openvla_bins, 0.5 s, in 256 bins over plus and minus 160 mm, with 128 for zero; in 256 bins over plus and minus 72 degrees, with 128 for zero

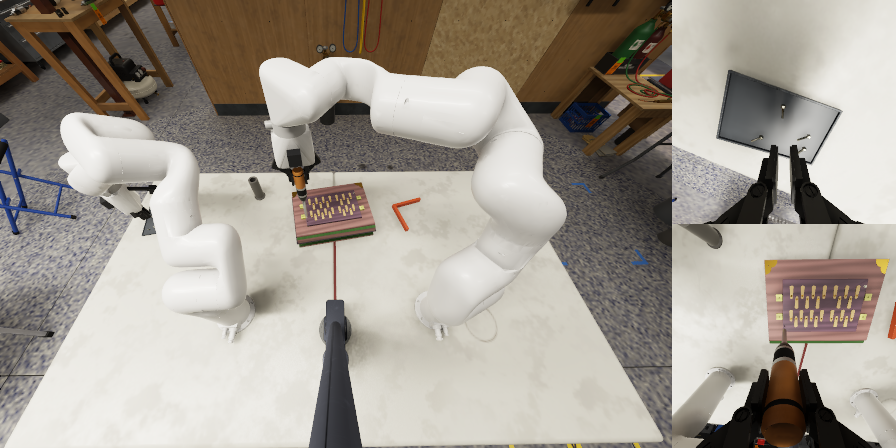R -107 -139 644, 0 55 84, 98 -15 10, 31. L -760 -43 881, 1 53 85, 53 72 -46, 12. Camera 794, 0 -53 -85

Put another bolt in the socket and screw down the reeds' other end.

128 128 128 128 128 128 0 127 130 131 128 127 128 34
